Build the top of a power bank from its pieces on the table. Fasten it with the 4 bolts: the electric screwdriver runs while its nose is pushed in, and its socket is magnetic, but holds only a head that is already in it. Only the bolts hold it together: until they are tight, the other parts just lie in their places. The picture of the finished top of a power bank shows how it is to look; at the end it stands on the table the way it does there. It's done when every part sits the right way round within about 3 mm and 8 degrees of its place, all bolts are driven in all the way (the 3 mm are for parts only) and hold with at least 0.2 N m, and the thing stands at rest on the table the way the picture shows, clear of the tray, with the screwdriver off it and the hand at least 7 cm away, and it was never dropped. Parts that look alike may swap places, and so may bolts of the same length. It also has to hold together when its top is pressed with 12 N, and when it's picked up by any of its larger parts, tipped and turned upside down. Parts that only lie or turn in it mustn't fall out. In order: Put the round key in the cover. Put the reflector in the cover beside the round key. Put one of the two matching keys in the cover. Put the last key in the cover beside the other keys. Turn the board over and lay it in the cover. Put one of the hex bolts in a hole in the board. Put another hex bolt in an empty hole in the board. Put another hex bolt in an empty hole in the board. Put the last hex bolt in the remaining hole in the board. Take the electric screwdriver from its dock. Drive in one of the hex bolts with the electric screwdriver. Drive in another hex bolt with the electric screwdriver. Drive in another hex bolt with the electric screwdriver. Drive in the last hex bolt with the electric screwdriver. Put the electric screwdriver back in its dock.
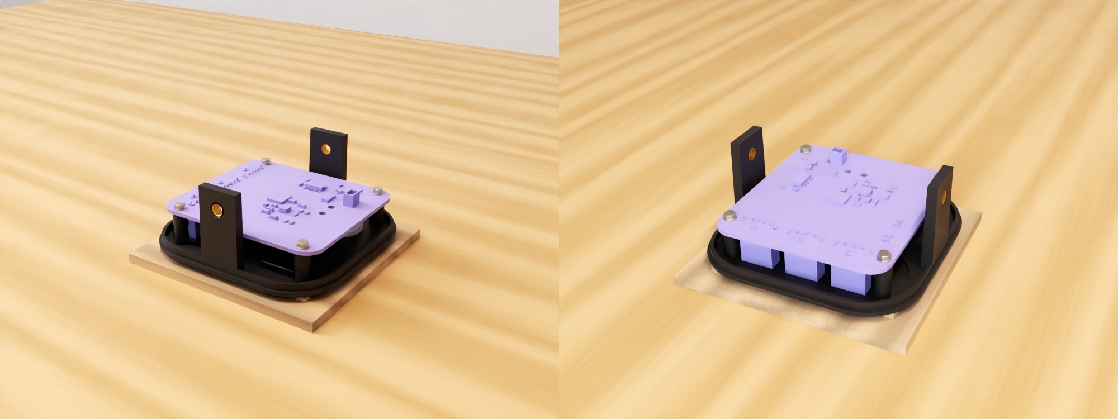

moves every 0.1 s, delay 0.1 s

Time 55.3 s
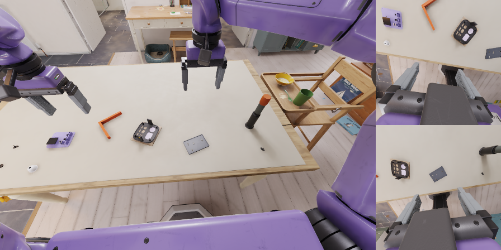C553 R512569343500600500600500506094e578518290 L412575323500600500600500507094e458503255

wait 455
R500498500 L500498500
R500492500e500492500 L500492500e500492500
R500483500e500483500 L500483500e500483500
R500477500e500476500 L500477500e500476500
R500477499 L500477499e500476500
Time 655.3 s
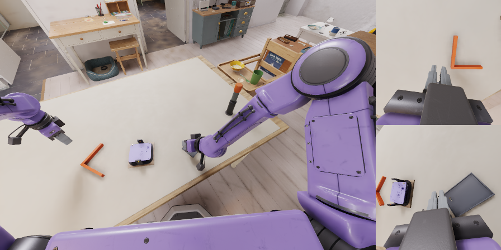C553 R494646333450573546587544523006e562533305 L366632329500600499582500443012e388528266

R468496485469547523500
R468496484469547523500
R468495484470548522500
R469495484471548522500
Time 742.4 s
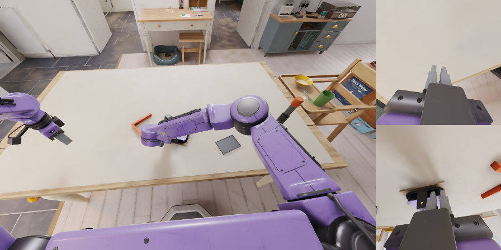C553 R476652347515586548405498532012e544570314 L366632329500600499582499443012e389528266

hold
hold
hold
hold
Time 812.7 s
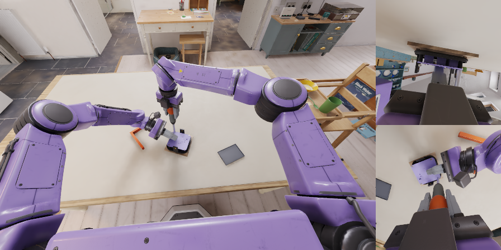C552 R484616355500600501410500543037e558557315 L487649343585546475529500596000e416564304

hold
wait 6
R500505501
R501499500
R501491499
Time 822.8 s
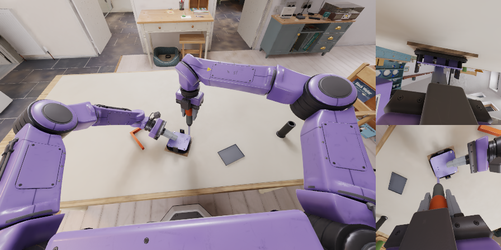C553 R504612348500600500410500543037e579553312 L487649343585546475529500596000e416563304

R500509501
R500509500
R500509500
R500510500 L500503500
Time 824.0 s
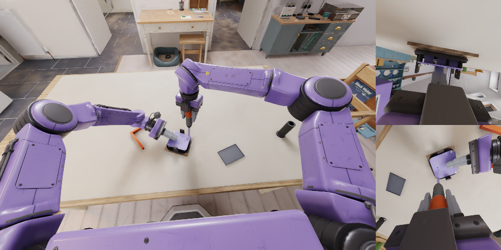C552 R503615349501600500410501543037e578555313 L487649343585546475529500596000e416563304

hold
R499506502
hold
R500506501
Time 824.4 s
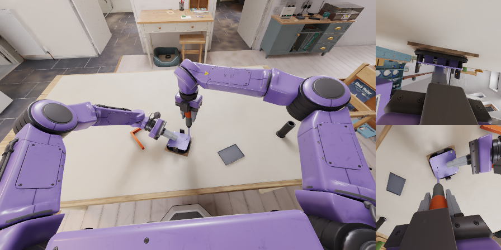C552 R503615349502600500410501543037e577555313 L487649343585546475529500596000e416563304

hold
R501506501
R501506501
hold
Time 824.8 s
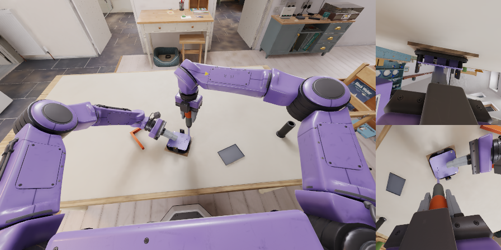C552 R503616349501600500410501543037e578555313 L487649343585546475529500596000e416563304

hold
R500506501
hold
R500506501
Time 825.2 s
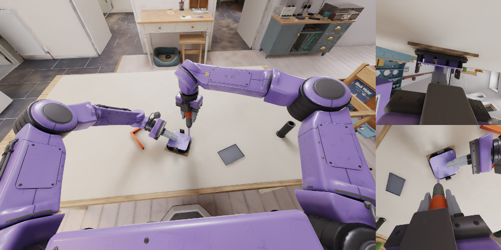C552 R503616349501600500410501543037e578555313 L487649343585546475529500596000e416563304

hold
R500506501
hold
R500507501
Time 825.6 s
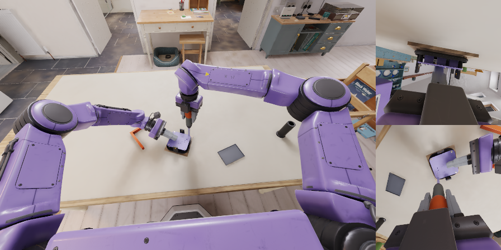C552 R503616349501600500410501543037e578555313 L487649343585546475529500596000e416563304

hold
R500506501
hold
hold
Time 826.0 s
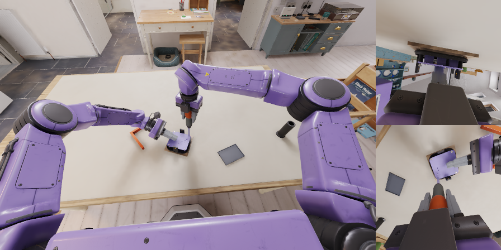C552 R503616349501600500410501543037e578555313 L487649343585546475529500596000e416564304

hold
R500507501
hold
hold
R500506501
hold
hold
R500507501
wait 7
Re499490498
hold
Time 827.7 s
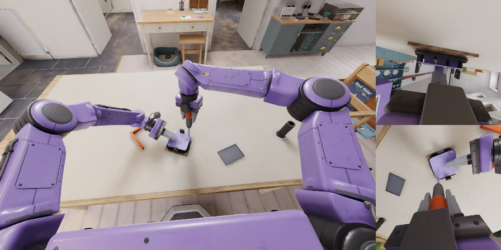C552 R503616349501600500410501543037e578555313 L487649343585546475529500596000e416563304

hold
hold
hold
hold
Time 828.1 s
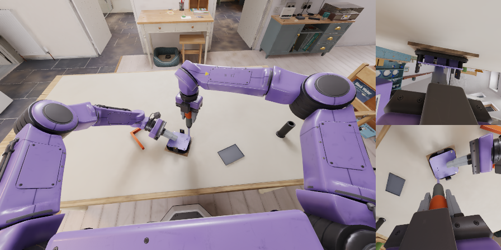C552 R503616349501600500410501543037e578552312 L487649343585546475529500596000e416564304

hold
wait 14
R500501501
R501493501
R500485498
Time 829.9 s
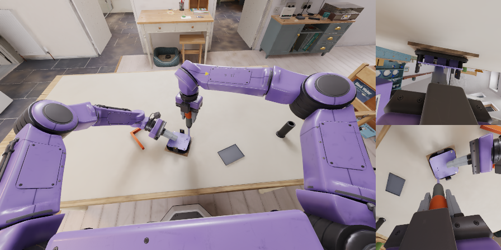C552 R503616349501600500410501543037e577552312 L487649343585546475529500596000e416564304

R499479495
R494478482
R489484466 L500503499
R486492454
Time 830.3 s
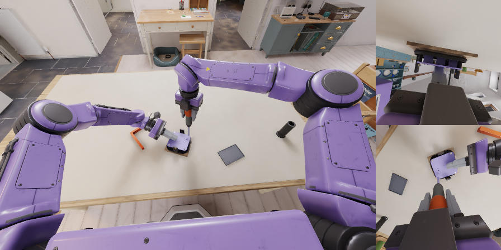C553 R503611346500600500410500543037e578550311 L487649343585546475529500596000e416564304

R485497449
R488502456
R492507467
R496508481
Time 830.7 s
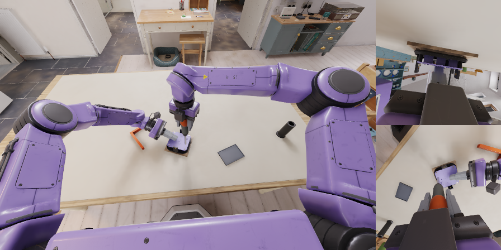C553 R498610331500600500410500543037e579548310 L487649343585546475529500596000e416563304

R498507491
hold
hold
hold
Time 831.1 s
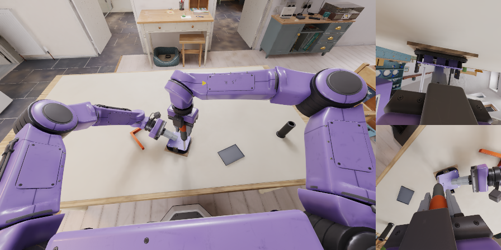C553 R497612329500600500410501543037e579549311 L487649343585546475529500596000e416563304

hold
hold
hold
hold
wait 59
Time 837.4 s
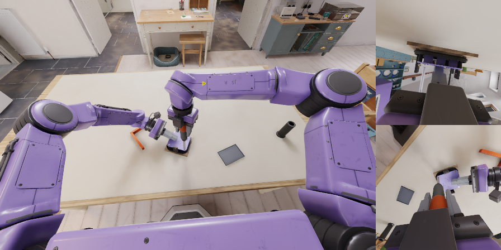C553 R497612329500600500410500543037e579549311 L487649343585546475529500596000e416563304

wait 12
R500500500
R500502500
R499505500
R499507500
R499508500
R500508501
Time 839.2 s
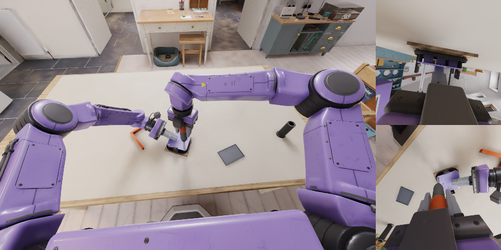C553 R497614329500600500410500543037e578550311 L487649343585546475529500596000e416563304

R500509500
R500508501
R500506501
R500504501 L499504500
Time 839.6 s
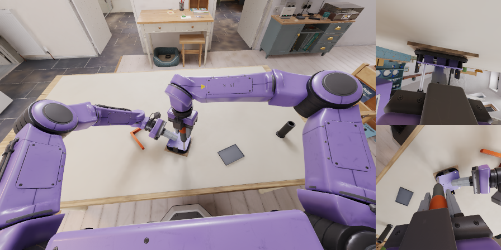C552 R497615329500600500410500543037e578550311 L487649343585546475529500596000e416564304

hold
R500504501
R501505501
R501505502
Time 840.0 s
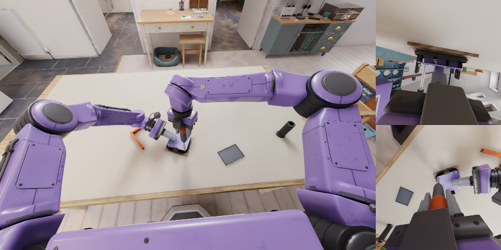C552 R497615329501600500410501543037e578550312 L487649343585546475529500596000e416564304

R501505502 L500503500
R501505503
hold
R501505502
